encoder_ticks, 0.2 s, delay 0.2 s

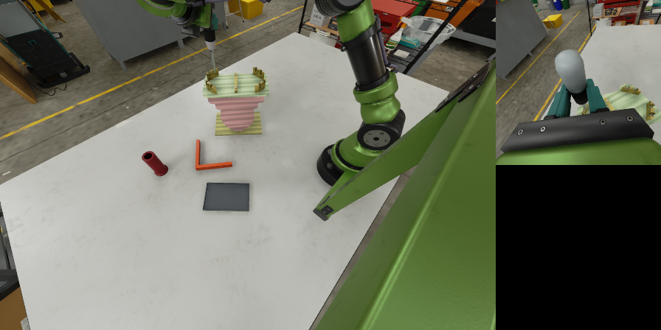R joints -10 38 44 66 -130 128 -118, 513 126 1103, 48 -74 -48, -86 -51 -7, 32. Camera 28 452 1291, 36 -36 -86, -71 -71 0
1929,2477,2543,2800,573,3501,702,32

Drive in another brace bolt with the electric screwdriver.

1981,2418,2594,2953,565,3472,887,22
